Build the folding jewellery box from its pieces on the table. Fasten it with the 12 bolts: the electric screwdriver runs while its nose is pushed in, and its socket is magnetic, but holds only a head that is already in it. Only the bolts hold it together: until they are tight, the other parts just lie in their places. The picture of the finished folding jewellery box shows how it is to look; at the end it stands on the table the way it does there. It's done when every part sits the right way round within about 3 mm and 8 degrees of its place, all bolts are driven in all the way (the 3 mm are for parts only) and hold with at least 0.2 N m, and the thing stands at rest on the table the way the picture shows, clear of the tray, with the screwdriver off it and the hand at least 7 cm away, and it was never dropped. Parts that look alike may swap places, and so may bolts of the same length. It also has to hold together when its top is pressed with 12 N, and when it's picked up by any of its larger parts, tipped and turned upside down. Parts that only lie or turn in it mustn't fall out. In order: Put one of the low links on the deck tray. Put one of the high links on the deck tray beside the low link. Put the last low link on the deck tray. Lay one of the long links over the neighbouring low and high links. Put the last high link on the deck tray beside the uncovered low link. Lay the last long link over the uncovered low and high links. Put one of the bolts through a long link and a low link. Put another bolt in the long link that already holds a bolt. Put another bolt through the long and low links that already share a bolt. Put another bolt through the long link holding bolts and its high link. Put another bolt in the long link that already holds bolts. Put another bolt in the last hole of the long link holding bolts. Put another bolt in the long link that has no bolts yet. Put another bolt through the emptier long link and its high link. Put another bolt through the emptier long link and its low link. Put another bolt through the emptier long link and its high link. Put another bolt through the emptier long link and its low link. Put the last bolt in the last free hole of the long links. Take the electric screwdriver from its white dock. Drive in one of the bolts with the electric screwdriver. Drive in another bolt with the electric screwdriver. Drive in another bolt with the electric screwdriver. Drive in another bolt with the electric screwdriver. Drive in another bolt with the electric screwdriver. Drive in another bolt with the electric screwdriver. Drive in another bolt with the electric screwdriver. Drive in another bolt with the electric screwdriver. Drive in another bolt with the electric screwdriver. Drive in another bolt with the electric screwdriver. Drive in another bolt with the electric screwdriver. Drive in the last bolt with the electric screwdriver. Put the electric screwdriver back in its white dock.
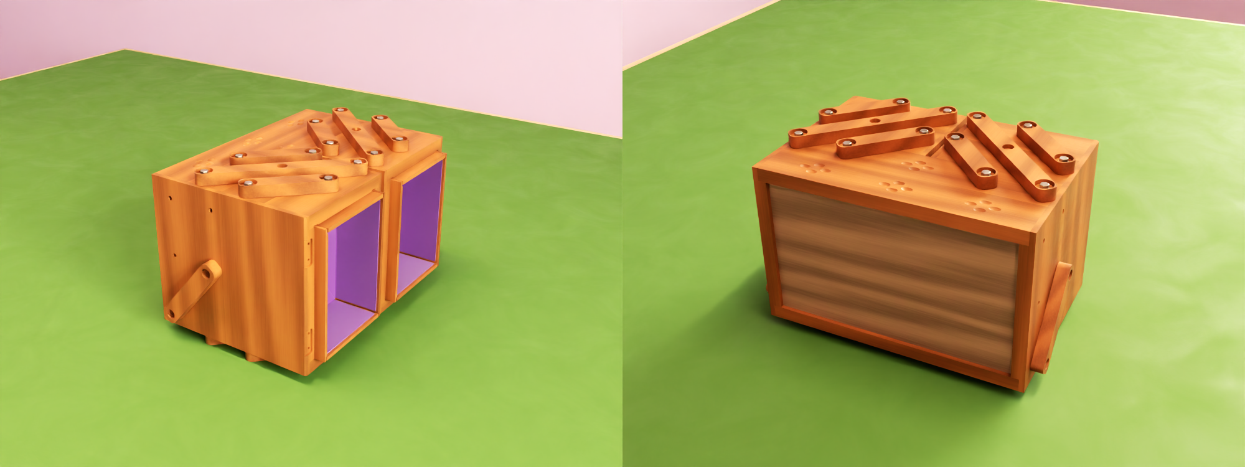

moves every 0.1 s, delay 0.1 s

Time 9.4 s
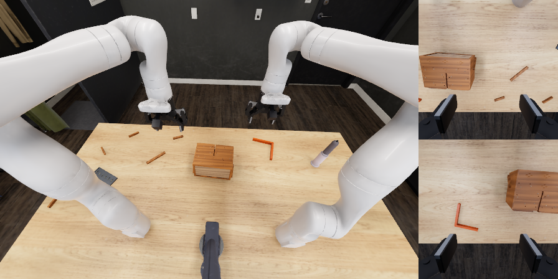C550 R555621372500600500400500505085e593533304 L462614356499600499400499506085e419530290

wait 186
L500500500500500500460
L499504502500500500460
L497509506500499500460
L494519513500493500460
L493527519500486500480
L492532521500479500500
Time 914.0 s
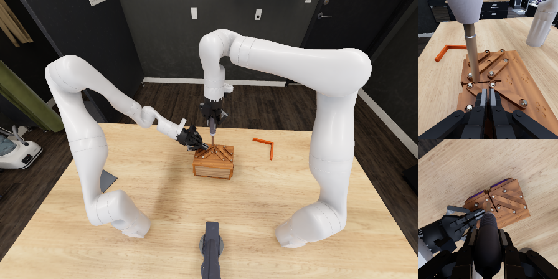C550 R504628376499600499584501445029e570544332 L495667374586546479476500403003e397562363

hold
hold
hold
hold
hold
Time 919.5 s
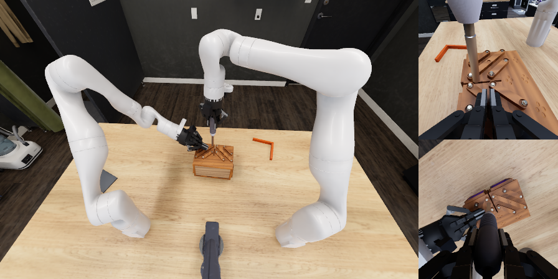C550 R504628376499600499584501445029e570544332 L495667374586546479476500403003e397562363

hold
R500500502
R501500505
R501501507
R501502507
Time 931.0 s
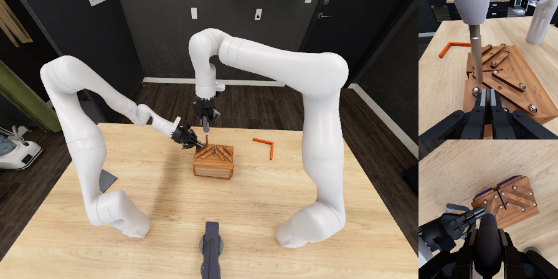C550 R496628378499600499584501445029e563548336 L488667377586546479476500403004e395562362

hold
hold
hold
hold
hold
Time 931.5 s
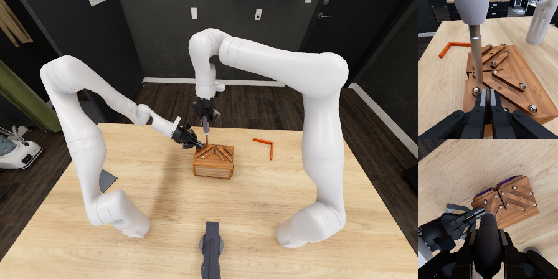C550 R496628378499600499584501445029e563548336 L488667377586546479476500403004e395562362

hold
hold
hold
hold
hold
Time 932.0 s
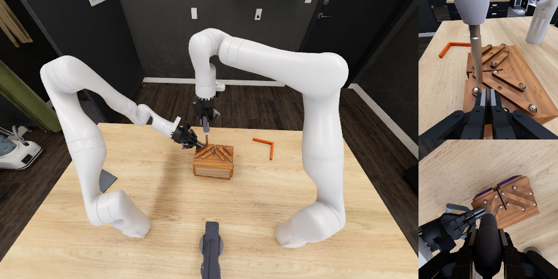C550 R496628378499600499584501445029e563548336 L488667377586546479476500403004e395562362

hold
hold
hold
hold
hold
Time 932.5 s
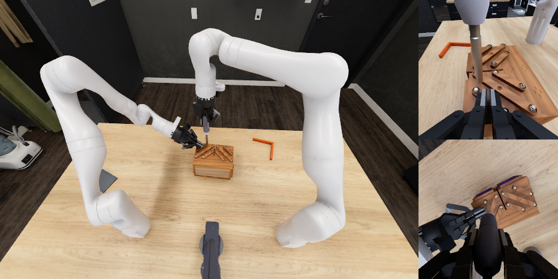C550 R496628378499600499584501445029e563548336 L488667377586546479476500403004e395562362

hold
hold
hold
hold
hold
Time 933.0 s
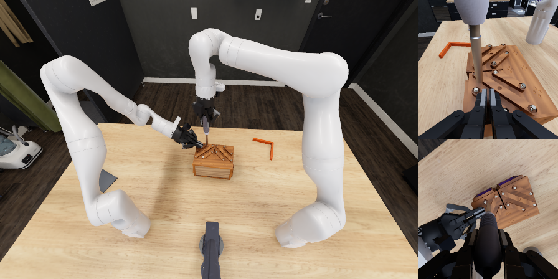C550 R496628378499600499584501445029e563548336 L488667377586546479476500403004e395562362

hold
hold
hold
hold
hold
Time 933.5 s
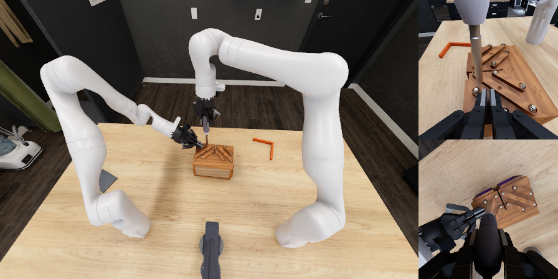C550 R496628378499600499584501445029e563548336 L488667377586546479476500403004e395562362

hold
hold
hold
hold
hold
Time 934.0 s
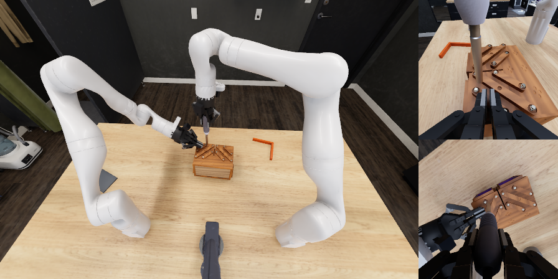C550 R496628378499600499584501445029e563548336 L488667377586546479476500403004e395562362

hold
R499500501
R497501502
R496502504
R496501505
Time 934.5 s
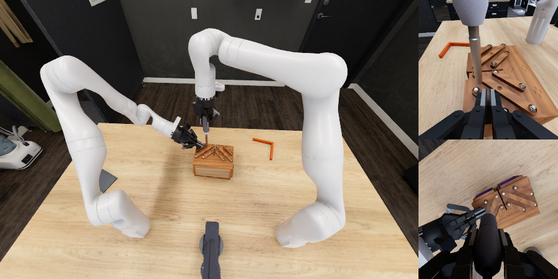C550 R496628379499600499584501445029e562549337 L488667377586546479476500403004e395562362

R497501504
R497502502
R498503501
R500503501
R500503500
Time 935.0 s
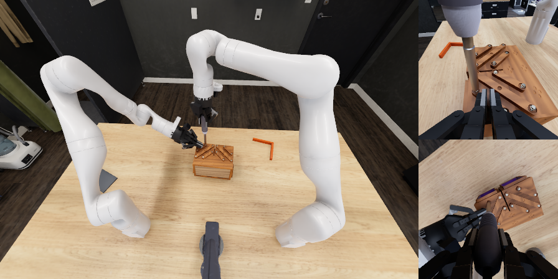C550 R494630380499600499584500445029e561550338 L488667377586546479476500403004e395562362

R501502501
R500503501
R501505501
hold
R501505500
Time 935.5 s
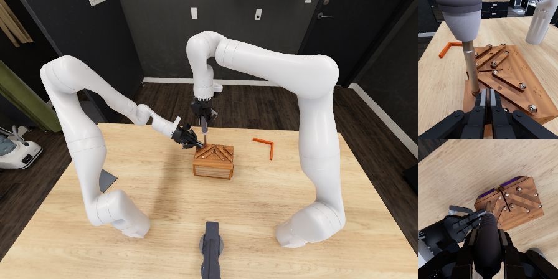C550 R494630381499600499584500445029e561550338 L488667377586546479476500403004e395562362

hold
hold
hold
R501505501
hold
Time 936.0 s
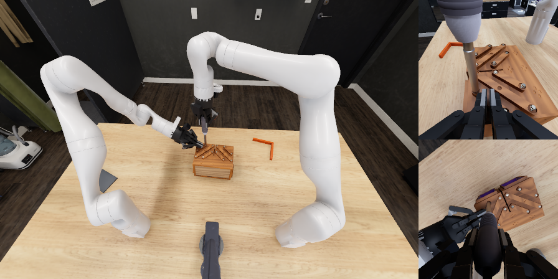C550 R494631380499600499584501445029e562550338 L488667377586546479476500403004e395562362

R500505501
hold
hold
hold
hold
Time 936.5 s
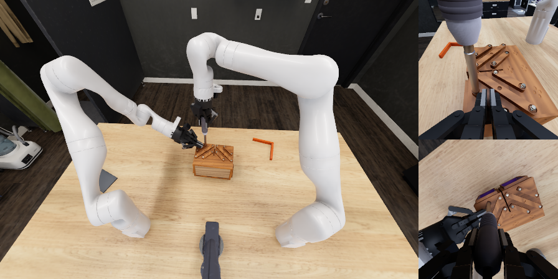C550 R494631381499600499584500445029e561550338 L488667377586546479476500403004e395562362

hold
hold
hold
hold
hold
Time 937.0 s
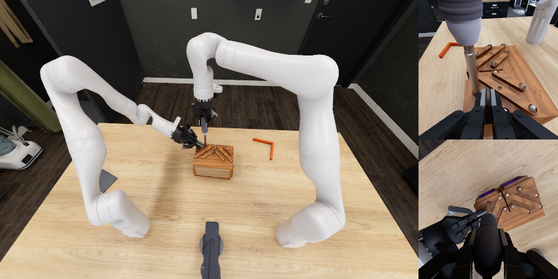C550 R494631381499600499584500445029e561550338 L488667378586546479476500403004e394562362

R501505500
hold
R501504501
hold
hold
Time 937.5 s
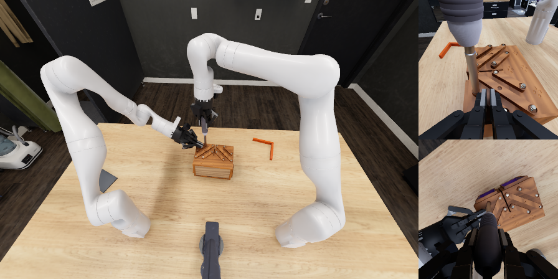C550 R494631381499600499584501445029e562550338 L488667377586546479476500403005e394562362

hold
hold
hold
hold
hold
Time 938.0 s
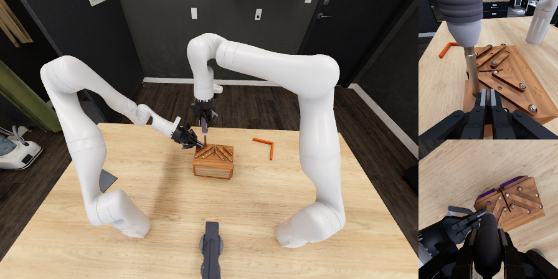C550 R494631380499600499584501445029e562550338 L488667377586546479476500403004e394562362

hold
hold
hold
R500505501
hold
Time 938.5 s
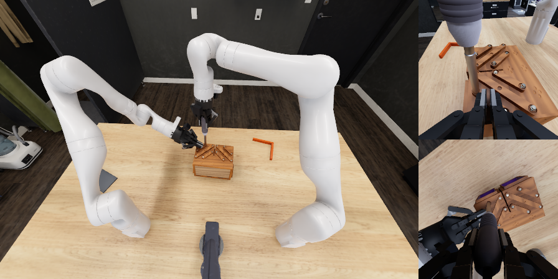C550 R494631381499600499584501445029e562550338 L488667378586546479476500403004e395562362

R500505500
hold
hold
hold
R500505501
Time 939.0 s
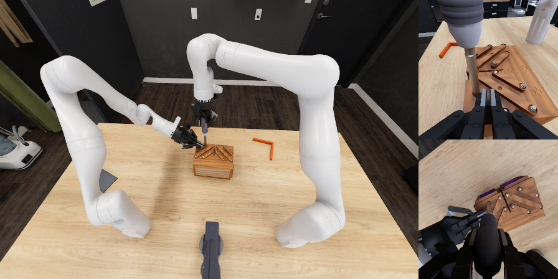C550 R494632380499600499584501445029e561550338 L488667377586546479476500403005e395562362

hold
R501505501
hold
hold
hold
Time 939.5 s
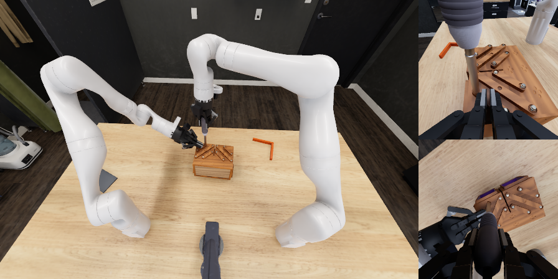C550 R494632381499600499584501445029e562550338 L488667377586546479476500403004e394562362

hold
R500505501
R500505501
hold
hold
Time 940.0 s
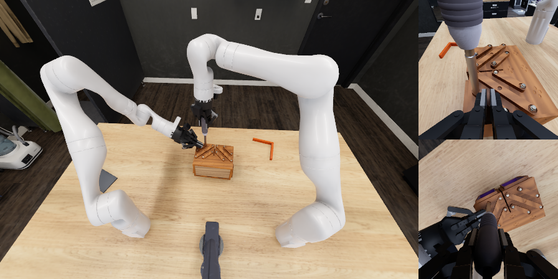C550 R494632381499600499584500445029e561550338 L488667377586546479476500403005e395562362

R501506500
hold
hold
hold
hold
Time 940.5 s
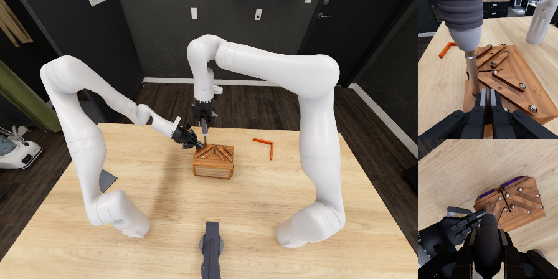C550 R494632380499600499584500446029e562550338 L488667377586546479476500403004e395562362

hold
hold
R501506501
hold
hold
